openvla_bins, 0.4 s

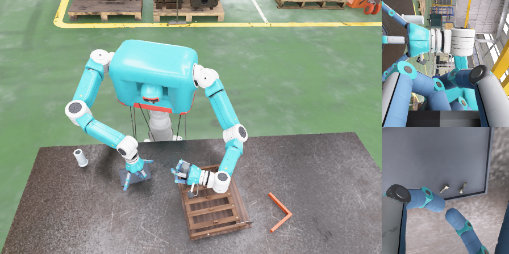R -249 236 1200, 10 72 68, 81 34 -48, 6, tips 0 -10 112, 94 0 110, 0 10 112, -92 0 112. L -83 179 1044, -97 -22 12, -14 8 -99, 0, tips 0 0 113, 6 0 77, 0 -10 76, -8 0 76. Base. Camera 1105, 4 -65 -76

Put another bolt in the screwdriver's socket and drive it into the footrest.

128 128 128 128 128 128 13 128 128 128 128 128 128 128 128 128 128 128 128 130 130 129 128 128 128 0 128 128 128 127 128 127 128 128 128 128 128 128 128 128 128
